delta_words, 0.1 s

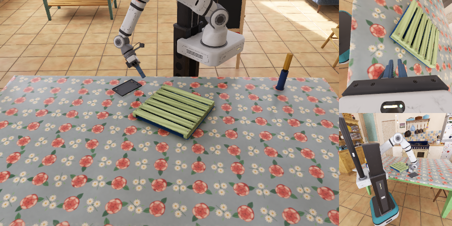R -151 840 1342, 53 72 -46, -2 -53 -85, 12. Base. Camera 1672, 0 64 77, 100 0 0

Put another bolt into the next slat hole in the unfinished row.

R left 14 down 5 away 6 tipaway 7 cw 11 tipright 9 B500500500
